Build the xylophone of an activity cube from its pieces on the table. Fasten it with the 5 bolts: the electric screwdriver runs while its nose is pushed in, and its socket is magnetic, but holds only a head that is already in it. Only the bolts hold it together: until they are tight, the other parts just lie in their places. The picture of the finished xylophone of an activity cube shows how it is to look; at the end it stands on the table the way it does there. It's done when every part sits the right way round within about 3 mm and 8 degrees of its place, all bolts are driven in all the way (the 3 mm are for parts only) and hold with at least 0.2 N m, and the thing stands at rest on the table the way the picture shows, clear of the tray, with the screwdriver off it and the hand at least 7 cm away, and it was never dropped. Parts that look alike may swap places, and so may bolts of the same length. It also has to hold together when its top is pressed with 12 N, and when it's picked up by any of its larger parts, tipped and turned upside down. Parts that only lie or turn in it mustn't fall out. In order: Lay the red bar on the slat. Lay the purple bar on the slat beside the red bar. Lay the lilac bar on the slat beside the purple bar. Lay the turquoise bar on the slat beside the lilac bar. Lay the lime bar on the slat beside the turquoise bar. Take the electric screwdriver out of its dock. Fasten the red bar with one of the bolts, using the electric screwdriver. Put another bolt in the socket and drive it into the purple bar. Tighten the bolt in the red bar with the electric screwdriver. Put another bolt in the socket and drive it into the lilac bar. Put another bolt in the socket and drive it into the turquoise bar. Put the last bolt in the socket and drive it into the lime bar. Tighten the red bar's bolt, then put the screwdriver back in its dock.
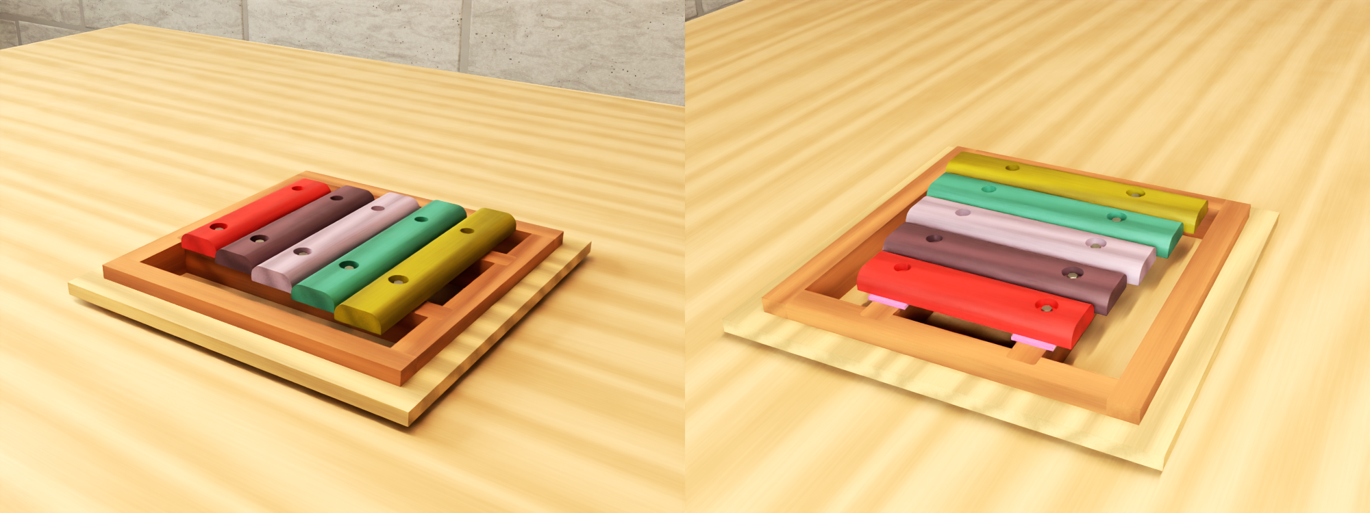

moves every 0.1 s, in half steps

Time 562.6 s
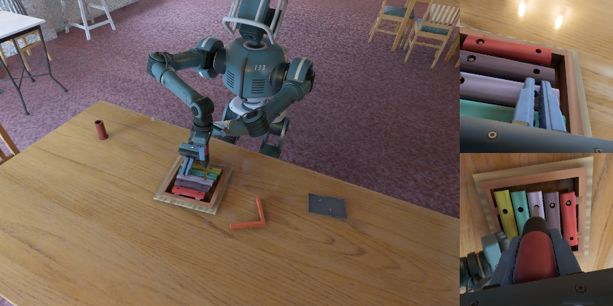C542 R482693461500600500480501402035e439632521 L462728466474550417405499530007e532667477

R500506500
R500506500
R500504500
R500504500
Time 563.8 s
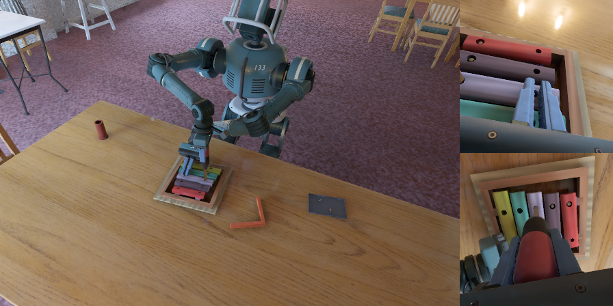C542 R482695461500600500480500402035e439633521 L462728466474550417405499530007e532667477

R500510500
hold
hold
R501510502
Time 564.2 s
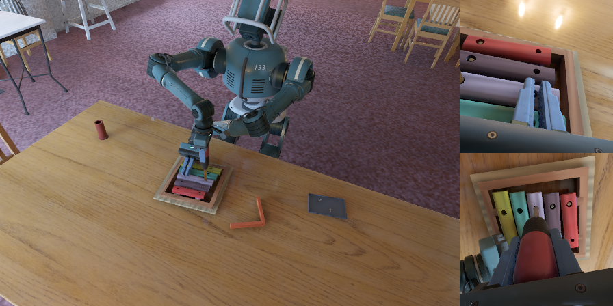C542 R482695461500600500480500402035e439633521 L462728466474550417405499530007e532667477

hold
hold
R498510501502500499500
hold
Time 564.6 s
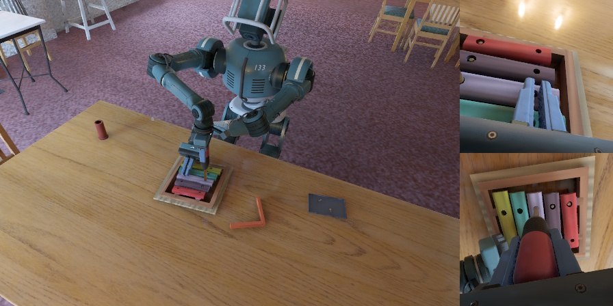C542 R482696461500600500480500402035e439633521 L462728466474550417405499530007e532667477

hold
hold
hold
R498510501
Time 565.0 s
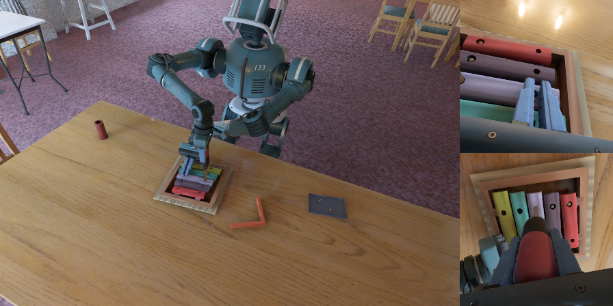C542 R482696461500600500480500402035e439633521 L462728466474550417405499530007e532667477

hold
hold
R500510500
hold
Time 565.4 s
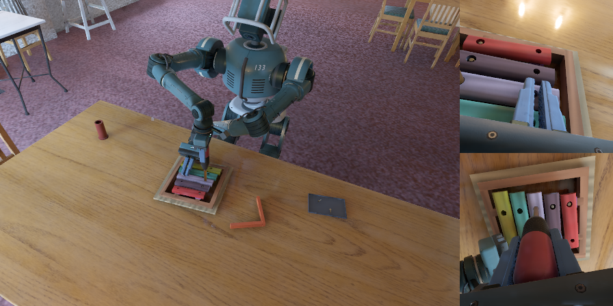C542 R482696461500600500480500402035e439633521 L462728466474550417405499530007e532667477

hold
R498510501
hold
hold
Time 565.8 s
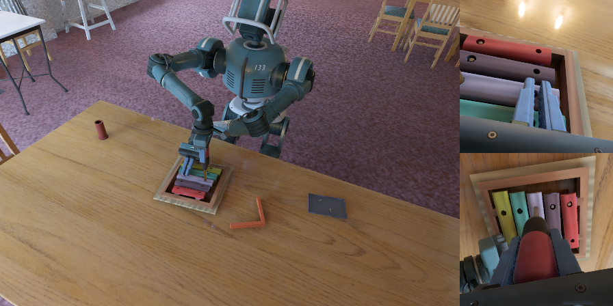C542 R482696461500600501480500402035e439634521 L462728466474550417405499530007e532667477

hold
R498510501
hold
hold
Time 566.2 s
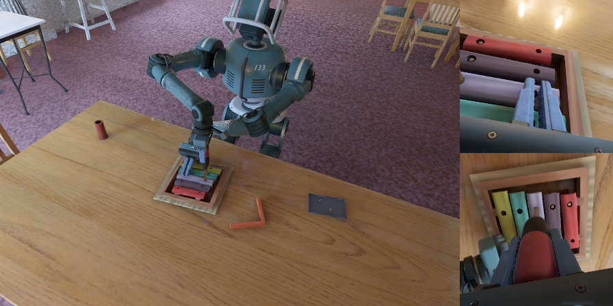C542 R482696461500600500480500402035e439634521 L462728466474550417405499530007e532667477

hold
R499510503
hold
hold
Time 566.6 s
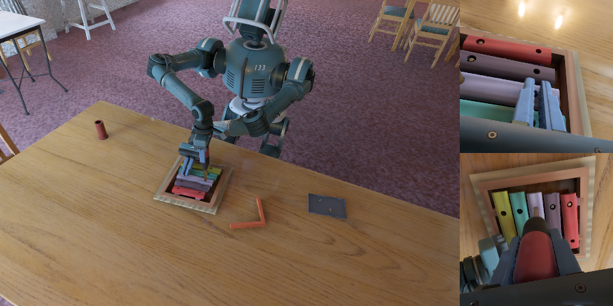C542 R482696461500600500480500402035e438634521 L462728466474550417405499530007e532667477

R500510500
hold
R498510501
R498510501
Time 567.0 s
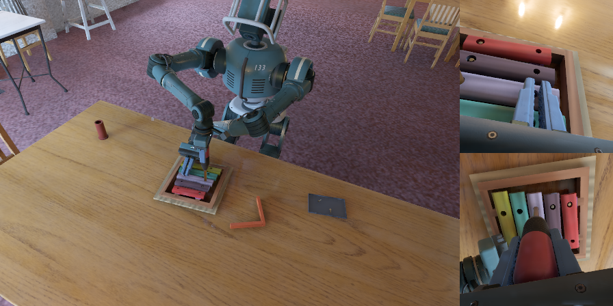C542 R482696461500600500480500402035e439634521 L462728466474550417405499530007e532667477

hold
hold
hold
R498510501
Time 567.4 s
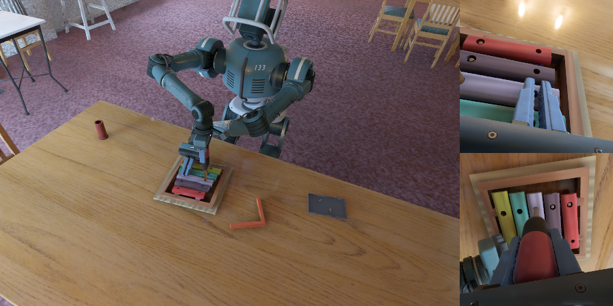C542 R482696461500600500480500402035e439634521 L462728466474550417405499530007e532667477

hold
hold
hold
hold
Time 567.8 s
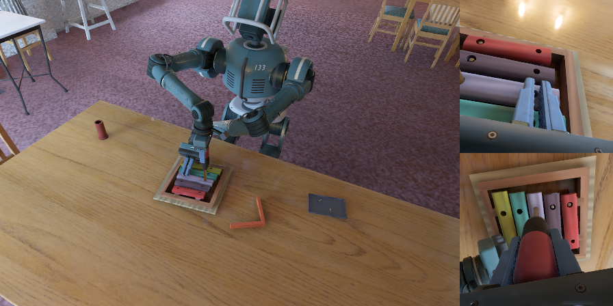C542 R482696461500600500480500402035e439634521 L462728466474550417405499530007e532667477

R500510500
hold
R498510501
R498510501
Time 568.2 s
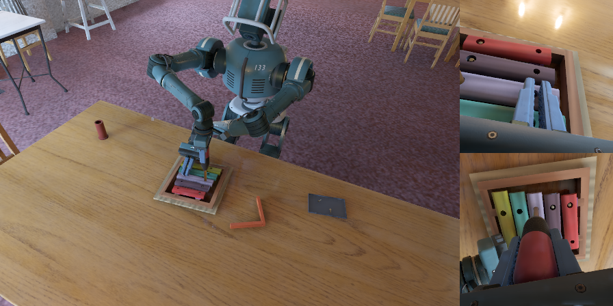C542 R482697461500600501481501402035e439634521 L462728466474550417405499530007e532667477

hold
hold
hold
hold
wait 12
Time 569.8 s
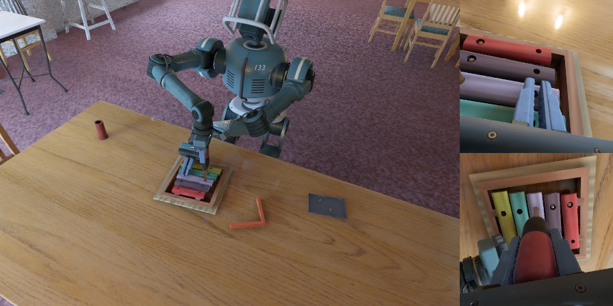C542 R482697461500600501480501402035e439634521 L462728466474550417405499530007e532667477

hold
hold
hold
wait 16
R500506500
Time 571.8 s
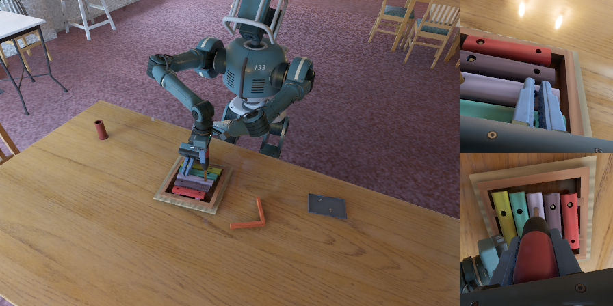C542 R482697461500600501480501402035e439634521 L462728466474550417405499530007e532667477

R500502500
R500498500
R498496501
R498494501
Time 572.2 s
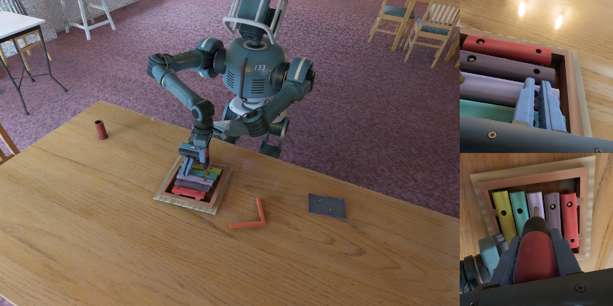C542 R482696461500600501480501402035e439633521 L462728466474550417405499530007e532667477

R498490501
R500484500
R500472500 L501502502
R502464499 L501496502
